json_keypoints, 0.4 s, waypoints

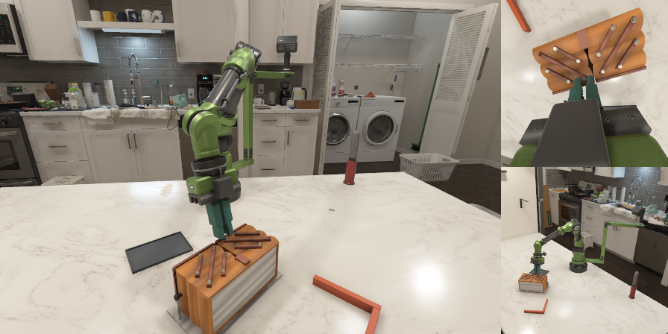R 319 -296 127, 24 -2 -97, -17 -98 -2, 11. Camera 634 -599 417, -59 74 -33, 78 62 0
{"arm": {"points": [290.1, -292.6, 243.4, 321.8, -280.3, 127.3, 316.4, -310.8, 126.7]}}

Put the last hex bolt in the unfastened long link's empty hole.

{"arm": {"points": [301.1, -262.6, 268.6, 329.2, -243.7, 151.7, 325.8, -283.5, 151.3]}}
